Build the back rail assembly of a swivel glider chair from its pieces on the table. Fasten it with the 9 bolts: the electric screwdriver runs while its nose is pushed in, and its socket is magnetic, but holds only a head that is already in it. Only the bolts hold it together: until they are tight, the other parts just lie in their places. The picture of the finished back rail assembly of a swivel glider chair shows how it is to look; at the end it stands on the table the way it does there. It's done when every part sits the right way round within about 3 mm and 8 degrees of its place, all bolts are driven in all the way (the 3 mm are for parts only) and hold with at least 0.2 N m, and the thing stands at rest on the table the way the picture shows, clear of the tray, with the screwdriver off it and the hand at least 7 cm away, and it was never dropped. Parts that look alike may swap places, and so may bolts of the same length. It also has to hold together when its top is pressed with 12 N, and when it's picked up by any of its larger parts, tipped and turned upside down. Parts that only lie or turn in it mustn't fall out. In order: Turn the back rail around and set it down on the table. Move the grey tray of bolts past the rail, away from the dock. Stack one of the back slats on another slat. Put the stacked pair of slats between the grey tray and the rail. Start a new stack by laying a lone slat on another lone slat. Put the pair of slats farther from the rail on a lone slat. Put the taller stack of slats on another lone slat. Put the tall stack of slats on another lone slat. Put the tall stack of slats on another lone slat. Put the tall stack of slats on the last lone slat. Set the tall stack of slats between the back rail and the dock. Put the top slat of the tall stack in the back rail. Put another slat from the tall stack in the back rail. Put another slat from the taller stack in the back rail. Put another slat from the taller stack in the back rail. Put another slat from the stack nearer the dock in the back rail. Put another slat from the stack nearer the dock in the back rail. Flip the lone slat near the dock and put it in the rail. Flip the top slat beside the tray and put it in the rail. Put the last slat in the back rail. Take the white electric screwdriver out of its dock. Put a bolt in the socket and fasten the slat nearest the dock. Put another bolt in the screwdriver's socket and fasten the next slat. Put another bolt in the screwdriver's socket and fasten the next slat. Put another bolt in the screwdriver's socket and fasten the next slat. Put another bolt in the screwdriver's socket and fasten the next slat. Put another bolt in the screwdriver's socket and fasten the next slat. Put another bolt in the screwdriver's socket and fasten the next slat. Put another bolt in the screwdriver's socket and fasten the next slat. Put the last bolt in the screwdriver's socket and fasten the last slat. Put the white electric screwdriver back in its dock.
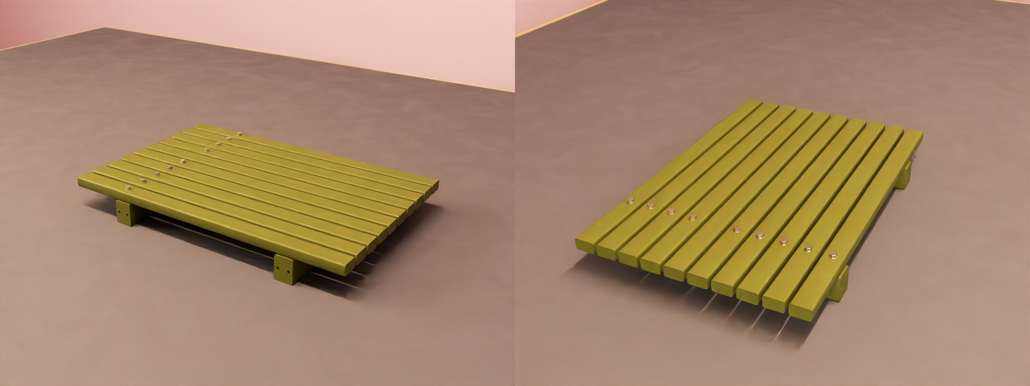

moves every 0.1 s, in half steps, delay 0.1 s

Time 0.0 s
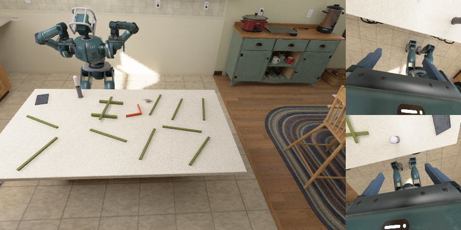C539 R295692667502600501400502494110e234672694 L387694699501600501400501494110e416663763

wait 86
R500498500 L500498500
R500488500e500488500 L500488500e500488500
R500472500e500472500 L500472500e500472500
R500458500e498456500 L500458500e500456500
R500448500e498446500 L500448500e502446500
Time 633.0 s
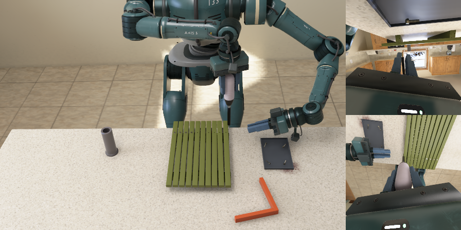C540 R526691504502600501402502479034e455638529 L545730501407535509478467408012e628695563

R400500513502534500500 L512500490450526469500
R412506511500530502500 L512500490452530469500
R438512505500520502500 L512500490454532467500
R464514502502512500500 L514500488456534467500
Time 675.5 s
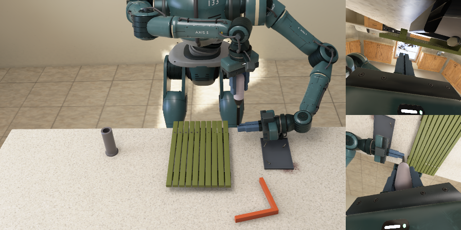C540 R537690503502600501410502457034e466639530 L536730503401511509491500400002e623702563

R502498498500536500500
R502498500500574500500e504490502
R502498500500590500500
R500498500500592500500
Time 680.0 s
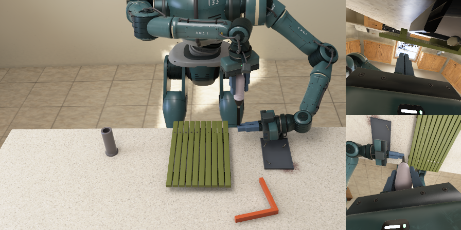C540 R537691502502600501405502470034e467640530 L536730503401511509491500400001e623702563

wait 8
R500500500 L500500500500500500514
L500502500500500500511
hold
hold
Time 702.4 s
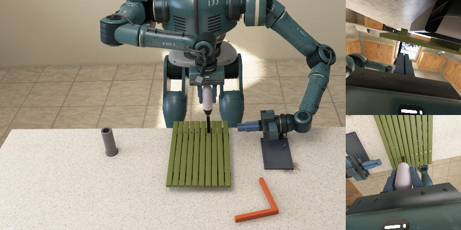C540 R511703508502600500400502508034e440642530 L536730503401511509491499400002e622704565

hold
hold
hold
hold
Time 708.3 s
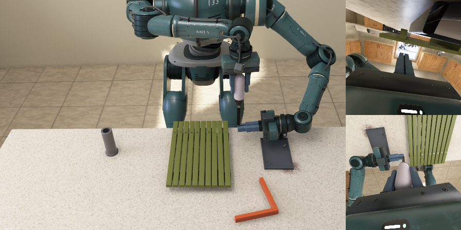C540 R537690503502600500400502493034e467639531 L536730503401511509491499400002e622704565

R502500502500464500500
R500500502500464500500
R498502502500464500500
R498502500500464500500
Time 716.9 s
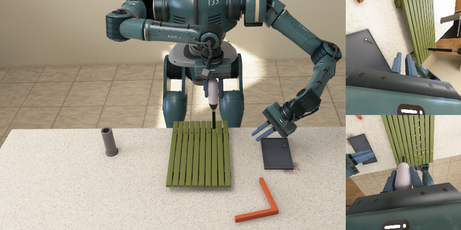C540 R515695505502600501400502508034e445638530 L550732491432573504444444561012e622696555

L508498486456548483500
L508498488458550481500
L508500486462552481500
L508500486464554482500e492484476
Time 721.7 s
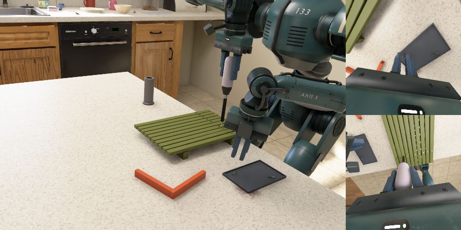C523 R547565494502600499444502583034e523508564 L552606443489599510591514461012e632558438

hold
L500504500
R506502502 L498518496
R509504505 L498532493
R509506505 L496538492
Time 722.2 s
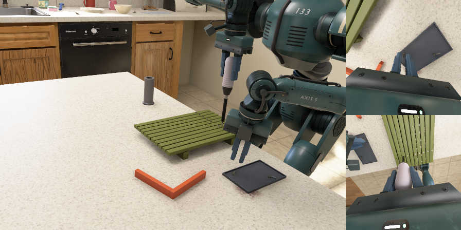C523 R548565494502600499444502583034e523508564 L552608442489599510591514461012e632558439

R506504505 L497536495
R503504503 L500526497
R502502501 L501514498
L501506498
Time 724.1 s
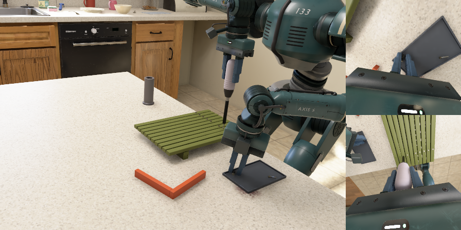C523 R549567495502600499444502583034e523509565 L551616441489599510591514461012e632561440

hold
R500502500
R499506502
R499506502
hold
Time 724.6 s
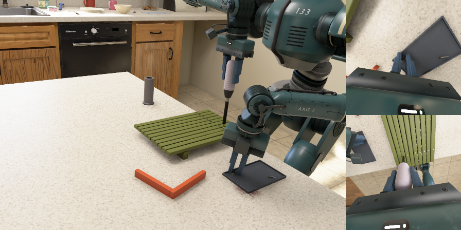C523 R549568495502600499444502583034e523510565 L551616441489599510591514461012e632561440

hold
hold
hold
hold
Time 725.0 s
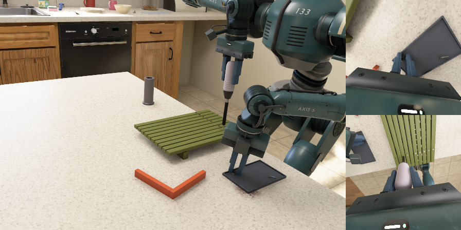C523 R549569495502600499444502583034e523510565 L551616441489599510591514461012e632561440

hold
hold
hold
L500502500500500500488
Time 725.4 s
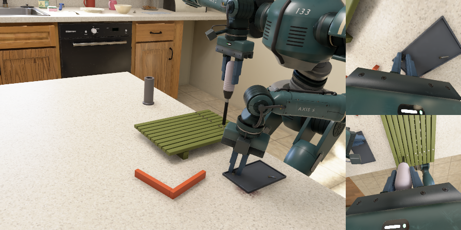C523 R549569495502600499444502583034e523510565 L551616441489599510591514461012e632561440

R500500500
R500502500
R501506498
R501506498 L501500498
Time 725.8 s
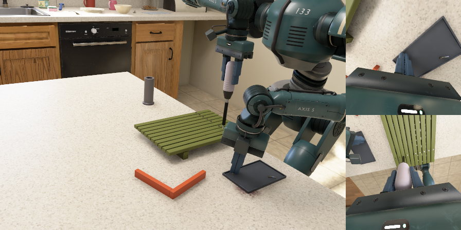C523 R549569495502600499444502583034e522510565 L551616441489599510591514461000e632561440

L500498500498500499500
R500500500 L503498497497500497500
R500500500 L505496494492500494500
R500502500 L507498488490500490500
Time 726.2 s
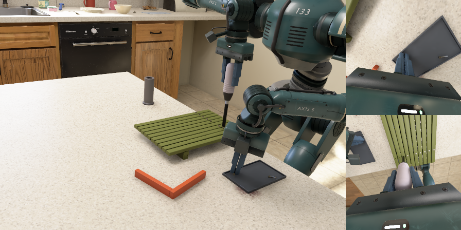C523 R549570495502600499444502583034e523511564 L551616440490599509591513461002e631561440

R500502500 L507500488489500488500
R500504500 L506502489489500491500
R500506500 L505502494
R501510498 L501502496498500499500
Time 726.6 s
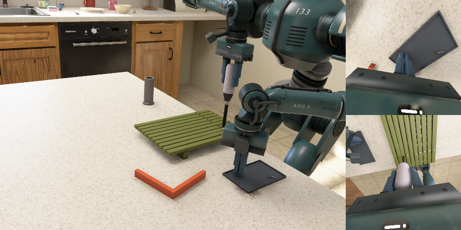C523 R549570495502600499444502583034e522511564 L553616438498600501592503460002e629560440

R501512498
R500512500 L500500500500500500514
L500500500500500500507
R500510500
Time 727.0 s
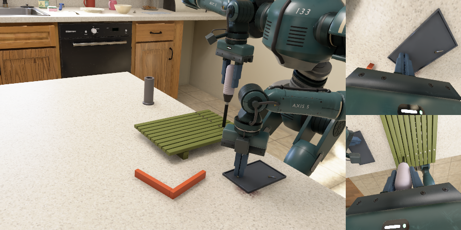C523 R550571495501600499444502583034e523511564 L553616438498600501592502460003e629560440

hold
L498502499
L500504500
R500510500 L500504500
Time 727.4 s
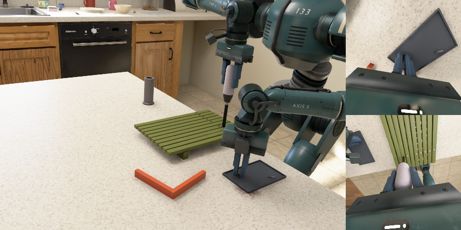C523 R549571495502600499444502583034e522512564 L553617437498600501592502460007e629560440

L500504500
hold
R497510500
L500502500500500500493
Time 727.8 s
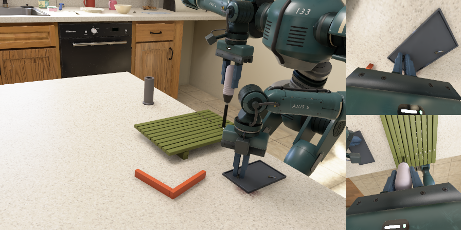C523 R550572495501600499444502583034e522512564 L553617438498600500592502460007e629560440

hold
hold
L497502500
hold
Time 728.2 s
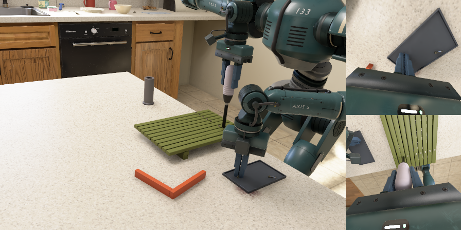C523 R549572495502600499444502583034e522512564 L553617437498600500592502460002e629560440

hold
L500500500
L500494500
R500508500 L498478499
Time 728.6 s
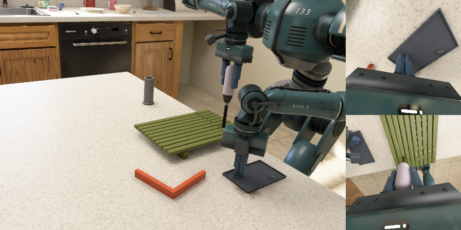C523 R549572495502600499444502583034e522512564 L553617438498600500592502460002e629560440

L498456499
L500450500
L501458498
L498472499
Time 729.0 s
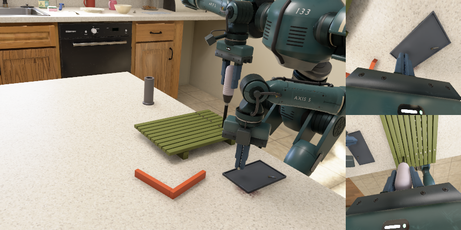C523 R549572495502600499444502583034e522512564 L553609438498600500592502460002e629558439

L500488500
hold
hold
hold
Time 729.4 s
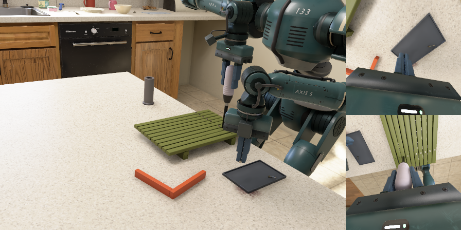C523 R549572495502600499444502583034e522512564 L553605438498600500592502460002e629556439

hold
hold
hold
hold
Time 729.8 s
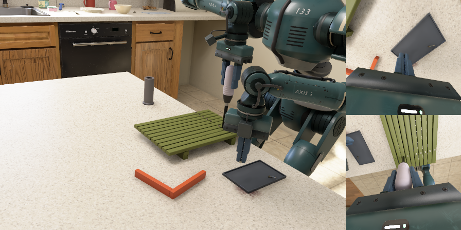C523 R549572495502600499444502583034e522512564 L553605438498600500592502460002e629556439

L499500502502496501500
L500500503506486502500
R500508500 L502500507510470503500
L504500514515454507500e520504498
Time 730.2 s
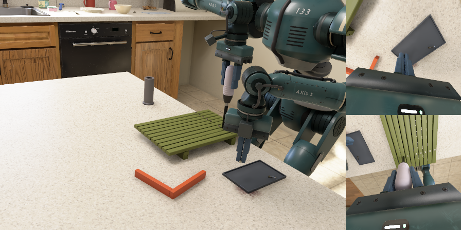C523 R549572495502600499444502583034e522512564 L553605438498600501593503463002e629557439

L505500517518444507500
L505500517522440505500
L505502517523440503500
R500508500 L505502517524442502500
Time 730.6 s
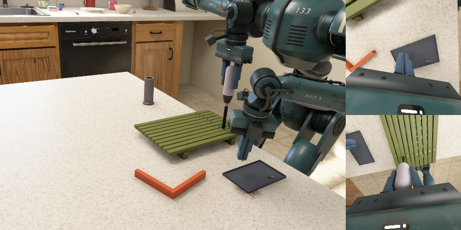C523 R549572495502600499444502583034e522512564 L555605441490599513599510506002e634559439

L505502517527442499500
L505500517528442497500
R500508500 L506500518529442496500
L505500517531444494500
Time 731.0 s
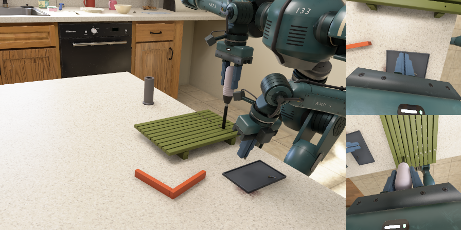C523 R549572495502600499444502583034e522512564 L556606446481595526586504550002e640562439

L503500515533444491500
R500508500 L503498515533446488500
L506498515534448487500e524504499
L505498517535448485500
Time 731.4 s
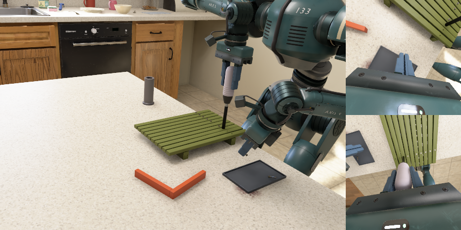C523 R549573495502600499444502583034e522512564 L558605450473588538557482580002e645565440

L503498515537448483500
L506498515537450483500
L506500515538452482500
R500508500 L504498514540454479500
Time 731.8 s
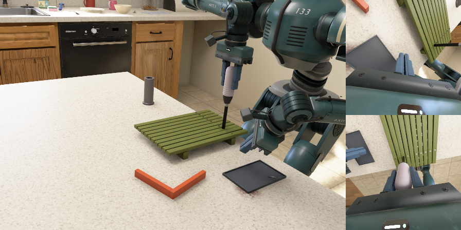C523 R549573495502600499444502583034e522512564 L559605454467581549523457587002e650566441

L504498514542456477500
L506498515541458474500
R500510500 L507498516543460473500
L505498517544460474500
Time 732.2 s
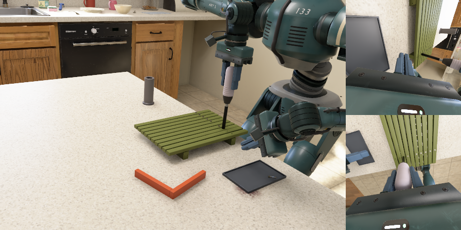C523 R549573495502600499444502583034e522512564 L560604458460569560481429568002e654568442

L505498517546462473500
L506498515545466470500
R500510500 L506498515547468468500
L506496512545470470500
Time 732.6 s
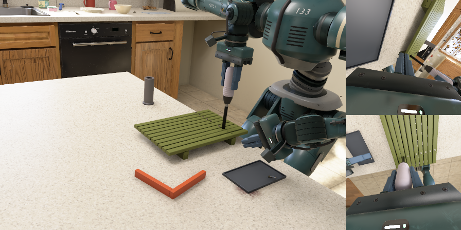C523 R549573495502600499444502583034e522512564 L561603462454555570449420531002e658570444

L507496513548472467500
R499510502 L506496515549474465500e513500503
L506496515549476465500
L507498513549478465500
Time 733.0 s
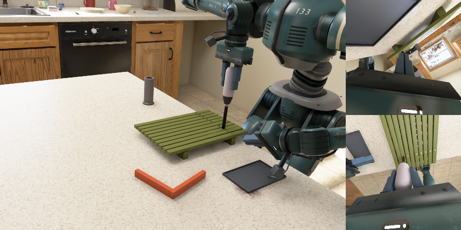C523 R550573495502600499444502583034e522512564 L562601465451542576430429494002e661571445

R500510500 L507498513549480465500
L506496512549484465500
L506496515550486464500
L505498517547490464500
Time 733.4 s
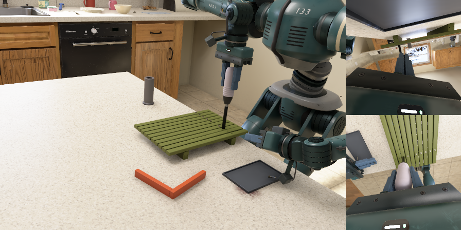C523 R549573495502600499444502583034e522512564 L563600468447524581417465456002e663573446

L496500520538492472500
L483502530525496482500
L479504535513498490500
L482502529
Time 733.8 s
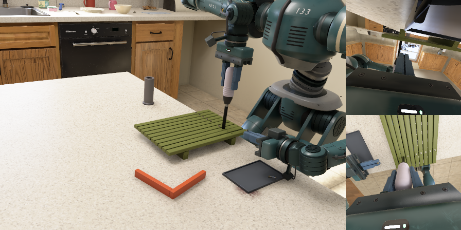C523 R549573495502600499444502583034e522512564 L563600471446512583416496446002e662575448

L488502518
hold
hold
L500500500
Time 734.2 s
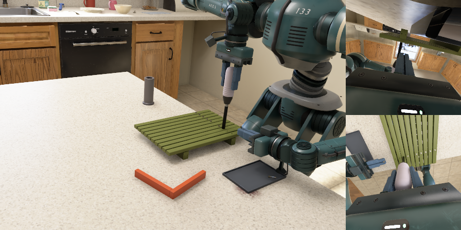C523 R549573495502600499444502583034e522512564 L559600477446511583416500445002e661577449

hold
hold
hold
hold
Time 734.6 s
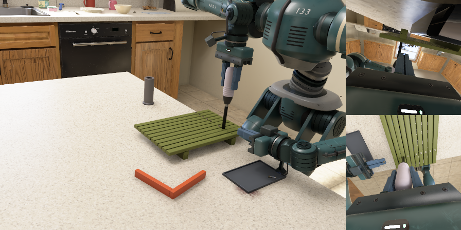C523 R549573495502600499444502583034e522512564 L559600477445511583416500445002e661577449

hold
hold
hold
hold
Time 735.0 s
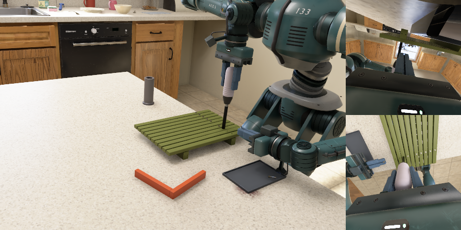C523 R549573495502600499444502583034e522512564 L559600477446511583416500445002e661577449

hold
hold
hold
hold
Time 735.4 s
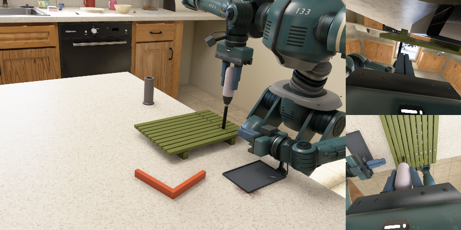C523 R549573495502600499444502583034e522512564 L559600477446511583416500445002e661577449

hold
hold
hold
hold
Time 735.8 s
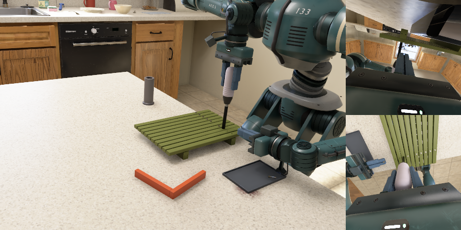C523 R549573495502600499444502583034e522512564 L559600477446511583416500445002e661577449

hold
hold
hold
hold
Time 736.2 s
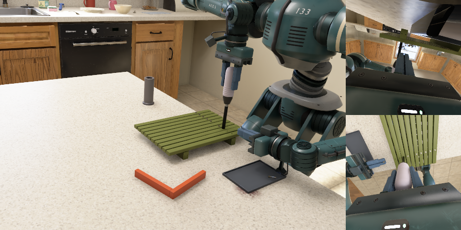C523 R549573495502600499444502583034e522512564 L559600477446511583416500445002e661577449

hold
hold
hold
hold
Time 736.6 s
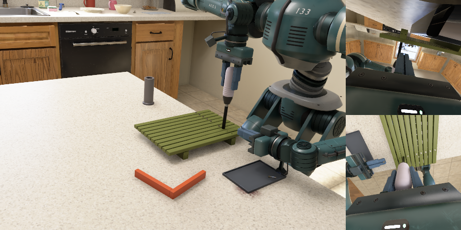C523 R549573495502600499444502583034e522512564 L559600477446511583416500445002e661577449

hold
hold
hold
hold
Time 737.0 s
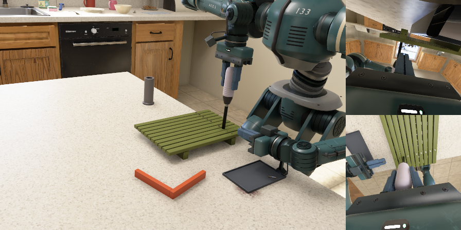C523 R549573495502600499444502583034e522512564 L559600477446511583416500445002e661577449

hold
hold
hold
hold
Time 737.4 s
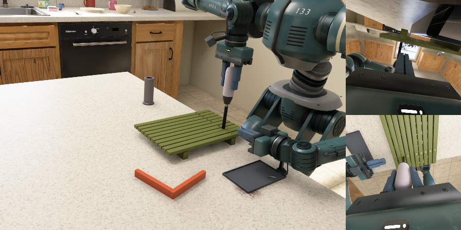C523 R549573495502600499444502583034e522512564 L559600477446511583416500445002e661577449

hold
hold
hold
hold
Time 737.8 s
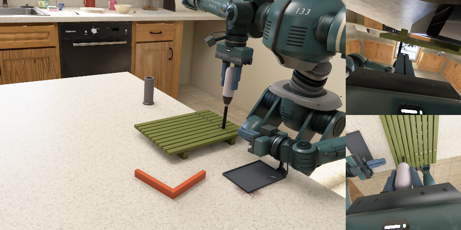C523 R549573495502600499444502583034e522512564 L559600477446511583416500445002e661577449

hold
hold
hold
hold
